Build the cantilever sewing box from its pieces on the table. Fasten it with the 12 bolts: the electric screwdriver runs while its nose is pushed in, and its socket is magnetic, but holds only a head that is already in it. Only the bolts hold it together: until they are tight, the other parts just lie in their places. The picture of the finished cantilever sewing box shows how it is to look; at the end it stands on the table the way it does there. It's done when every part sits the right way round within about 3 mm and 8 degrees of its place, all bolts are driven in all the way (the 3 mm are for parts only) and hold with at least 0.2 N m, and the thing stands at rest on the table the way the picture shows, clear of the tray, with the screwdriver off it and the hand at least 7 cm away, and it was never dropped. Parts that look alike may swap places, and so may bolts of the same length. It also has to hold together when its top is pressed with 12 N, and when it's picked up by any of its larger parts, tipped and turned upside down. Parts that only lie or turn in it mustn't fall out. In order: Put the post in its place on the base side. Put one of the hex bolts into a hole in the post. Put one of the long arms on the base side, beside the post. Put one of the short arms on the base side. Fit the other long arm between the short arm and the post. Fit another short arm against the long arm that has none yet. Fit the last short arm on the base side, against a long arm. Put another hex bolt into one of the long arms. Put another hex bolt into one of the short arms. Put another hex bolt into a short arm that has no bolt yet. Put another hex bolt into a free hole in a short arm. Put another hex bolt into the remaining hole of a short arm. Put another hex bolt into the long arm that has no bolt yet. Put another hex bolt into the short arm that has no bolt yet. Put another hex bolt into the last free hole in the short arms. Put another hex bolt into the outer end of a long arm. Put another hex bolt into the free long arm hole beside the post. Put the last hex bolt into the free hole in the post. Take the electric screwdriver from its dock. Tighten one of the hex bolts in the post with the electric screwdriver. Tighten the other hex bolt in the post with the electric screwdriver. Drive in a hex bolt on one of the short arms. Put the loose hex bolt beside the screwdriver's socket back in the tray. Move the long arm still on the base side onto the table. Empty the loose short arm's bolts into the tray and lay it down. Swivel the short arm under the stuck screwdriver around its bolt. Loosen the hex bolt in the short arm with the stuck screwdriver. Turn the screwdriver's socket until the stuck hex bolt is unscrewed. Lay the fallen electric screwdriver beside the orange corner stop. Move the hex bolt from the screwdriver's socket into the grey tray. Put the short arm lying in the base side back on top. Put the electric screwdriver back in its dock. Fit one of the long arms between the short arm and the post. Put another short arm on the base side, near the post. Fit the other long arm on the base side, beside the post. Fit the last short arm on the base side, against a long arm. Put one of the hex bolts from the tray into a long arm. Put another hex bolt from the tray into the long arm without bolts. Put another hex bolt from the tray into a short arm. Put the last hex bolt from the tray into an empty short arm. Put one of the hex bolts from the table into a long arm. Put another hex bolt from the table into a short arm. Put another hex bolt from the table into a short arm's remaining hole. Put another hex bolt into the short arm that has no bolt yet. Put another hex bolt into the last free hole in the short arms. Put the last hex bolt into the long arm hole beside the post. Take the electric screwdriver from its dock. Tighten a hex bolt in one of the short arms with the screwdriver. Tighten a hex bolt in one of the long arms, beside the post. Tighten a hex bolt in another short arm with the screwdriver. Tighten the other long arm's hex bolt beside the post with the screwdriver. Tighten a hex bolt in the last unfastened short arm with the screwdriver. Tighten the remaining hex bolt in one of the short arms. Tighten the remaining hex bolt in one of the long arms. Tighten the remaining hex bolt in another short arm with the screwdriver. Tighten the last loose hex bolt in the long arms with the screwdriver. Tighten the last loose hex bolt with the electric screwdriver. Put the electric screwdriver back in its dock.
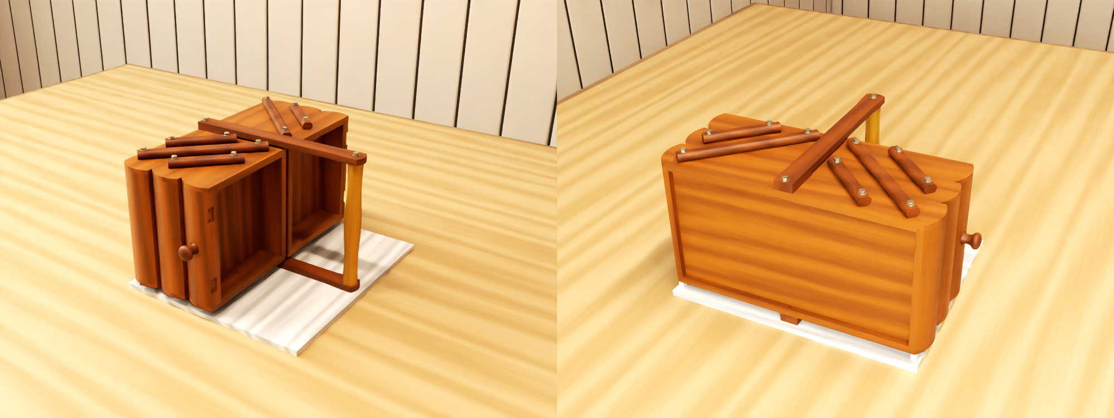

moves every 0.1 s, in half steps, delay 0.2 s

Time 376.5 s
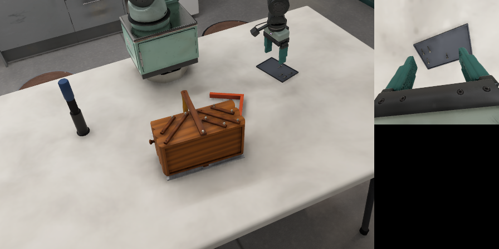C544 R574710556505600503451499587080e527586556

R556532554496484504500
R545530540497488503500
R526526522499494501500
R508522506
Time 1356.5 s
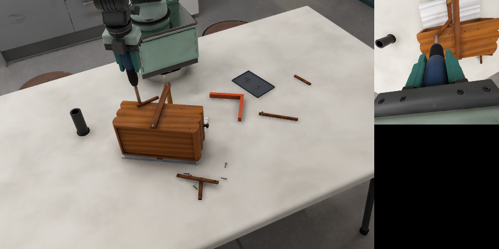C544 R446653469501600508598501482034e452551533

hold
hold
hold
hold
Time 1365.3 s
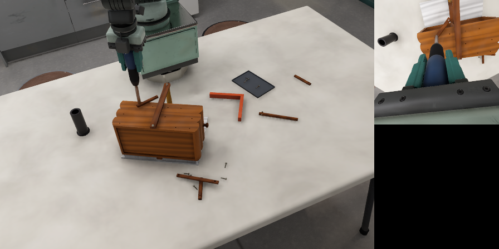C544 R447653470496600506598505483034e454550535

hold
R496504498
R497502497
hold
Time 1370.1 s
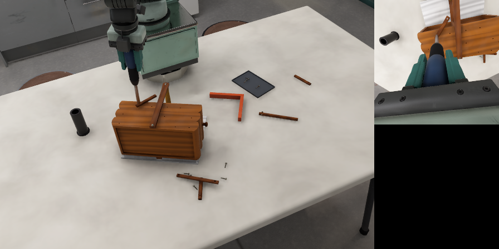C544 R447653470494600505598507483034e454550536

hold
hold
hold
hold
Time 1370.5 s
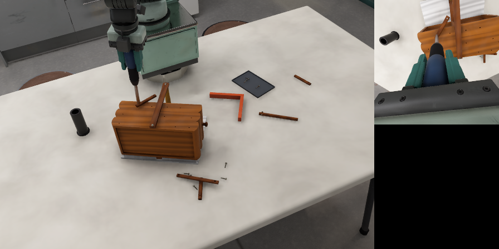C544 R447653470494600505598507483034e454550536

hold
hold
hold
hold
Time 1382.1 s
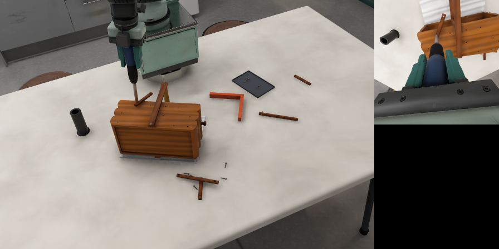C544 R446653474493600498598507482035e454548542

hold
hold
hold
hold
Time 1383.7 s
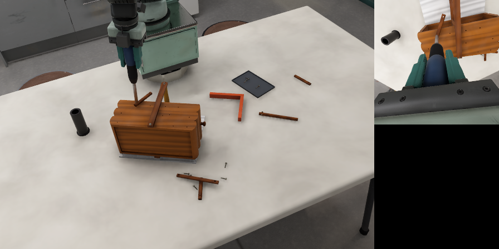C544 R446653474492600500598508482035e454548541

hold
hold
hold
hold
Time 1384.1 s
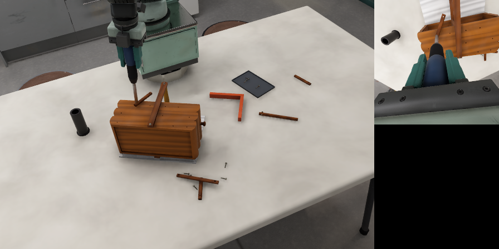C544 R446653474492600500598508482035e454548541

hold
hold
hold
hold
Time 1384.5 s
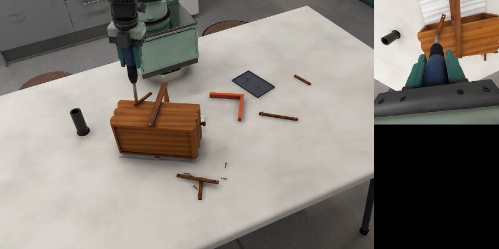C544 R446653474492600500598508482035e454548541

hold
R500502500
R500500500
hold
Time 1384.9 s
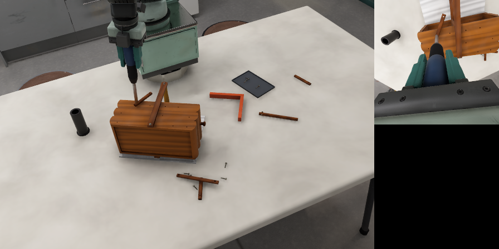C544 R446653474492600500598508482035e454548541

hold
hold
hold
hold
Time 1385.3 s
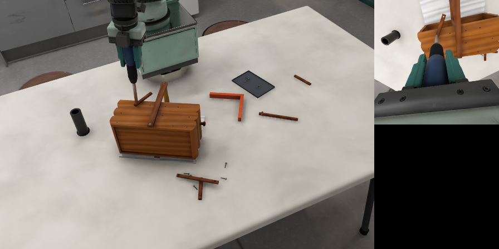C544 R446653474492600500598508482034e454548541

hold
hold
hold
hold
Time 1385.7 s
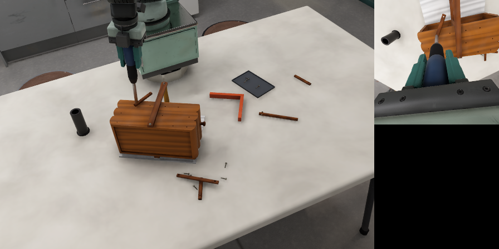C544 R446653474492600500598508482035e454548541

hold
R501502499
R501500499
hold
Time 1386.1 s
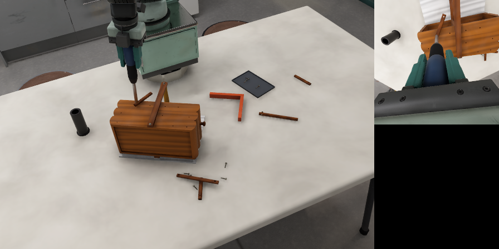C544 R446653474492600500598508482035e454548541

hold
R500500500
hold
hold
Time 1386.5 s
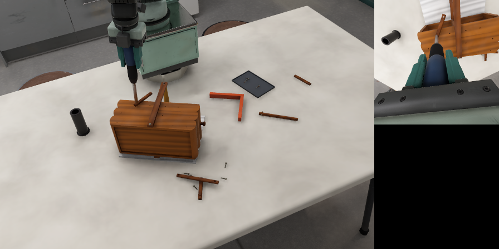C544 R446653474492600500598508482035e454548541

hold
hold
hold
hold
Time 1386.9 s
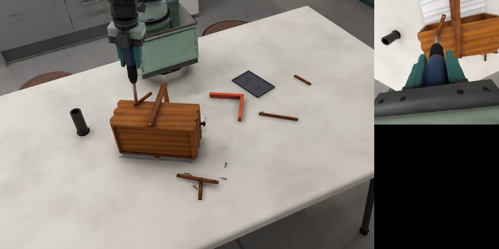C544 R446653474492600500598508482035e454548541

R501504499
hold
R500506497
R500508497
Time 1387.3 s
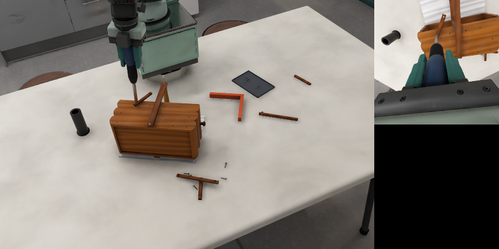C544 R446653474492600500598508482034e454548541

R500510497
R501510499496500498500
R501512499
R503514500
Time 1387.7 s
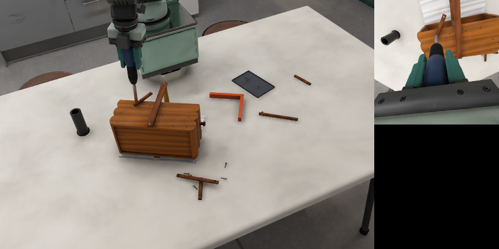C544 R446654473493600501598507483035e454548539

R504514502
R503516503496502501500
hold
hold
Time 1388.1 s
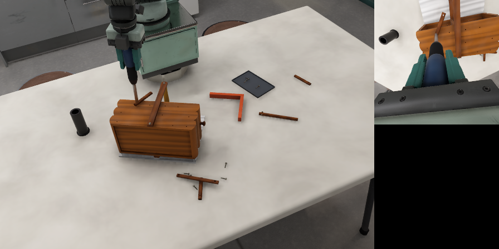C544 R445654473494600500598506483034e453548539

hold
hold
hold
hold
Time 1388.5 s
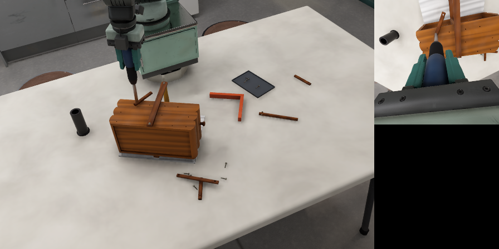C544 R445654472494600500598506482034e454548539

hold
hold
hold
hold
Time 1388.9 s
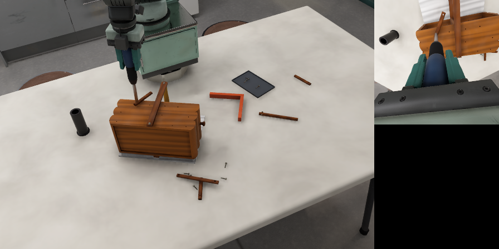C544 R445654472494600500598506482034e453548539

hold
hold
hold
hold
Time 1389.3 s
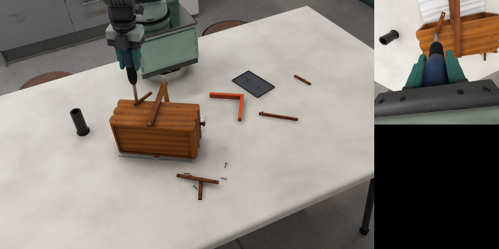C544 R445654473494600500598506482034e453548539

hold
hold
hold
hold
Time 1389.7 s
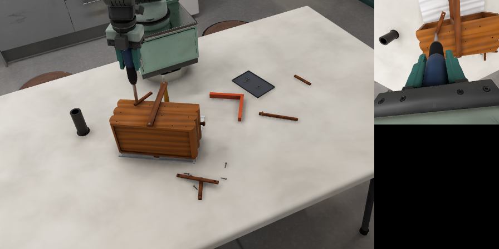C544 R445654473494600499598506482034e453548539

hold
hold
R500514500503500503500
R495514494510500505500
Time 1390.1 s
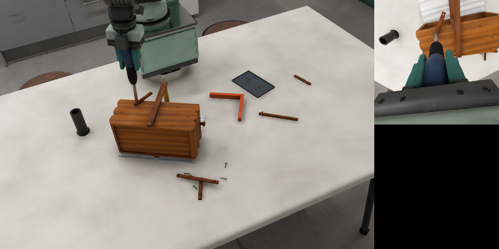C544 R445654473494600499598506482034e453548540

R492514497508500506500
R494514503
hold
hold
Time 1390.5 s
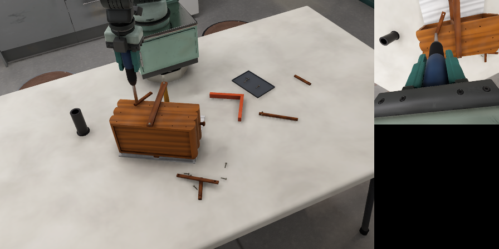C544 R445654471495600503598506482034e453549536

R497514506
hold
R497514506500500508500
hold
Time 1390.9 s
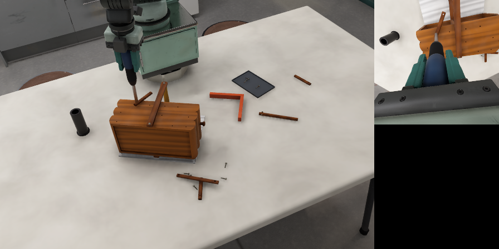C544 R445654471494600503598506482034e454549536

hold
hold
hold
R496514504498498507500
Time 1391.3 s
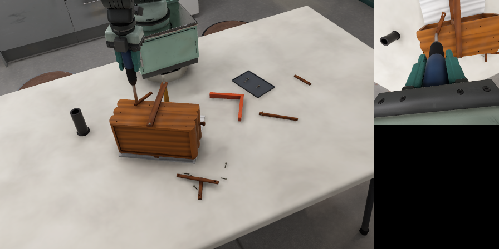C544 R445654471494600503598507482035e454549537

R498514504
hold
R497514503498500507500
hold
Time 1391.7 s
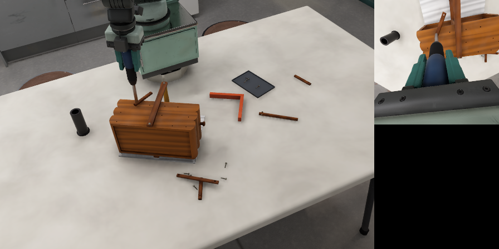C544 R445654472493600503598507483035e454549537

hold
R496514504498500507500
hold
R496514504498500507500
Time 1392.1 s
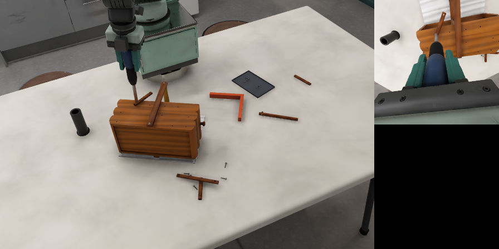C544 R445654472493600502598507482034e454549538

hold
hold
R498514504498500507500
hold
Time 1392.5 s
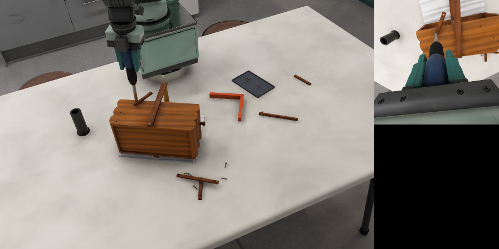C544 R445654472493600501598507482034e454549538

R497514503497498506500
hold
R498514504497500506500
hold
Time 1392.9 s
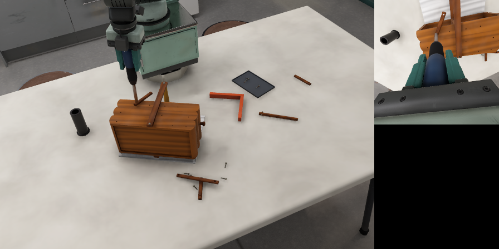C544 R445654472493600501598507483034e454549538

hold
hold
R498514504497500506500
R498514504496500504500
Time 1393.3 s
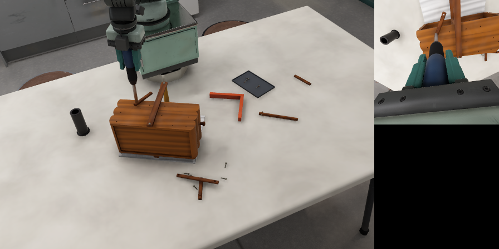C544 R445654472493600501598507482034e454549538

hold
hold
R498514504
R498514504496500504500
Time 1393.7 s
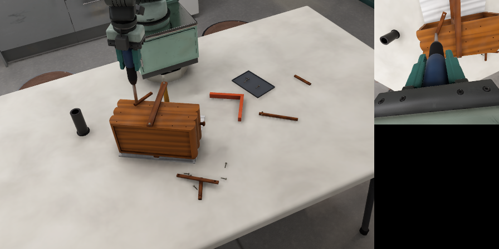C544 R446654472493600500598507482034e454549539

hold
hold
R498514504496500504500
hold
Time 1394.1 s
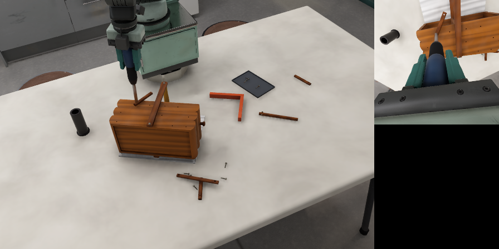C544 R446654472492600500598507482034e454548539

hold
hold
hold
hold
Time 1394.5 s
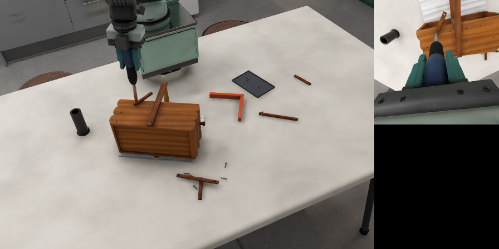C544 R445654473492600499598507482034e454548540

hold
hold
hold
hold
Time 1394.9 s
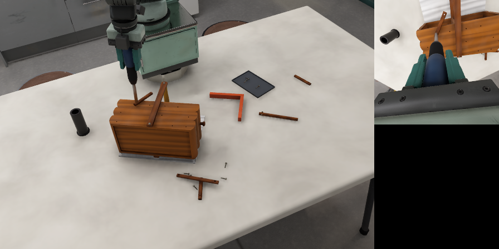C544 R446654473492600499598507482034e454548540

hold
hold
hold
hold
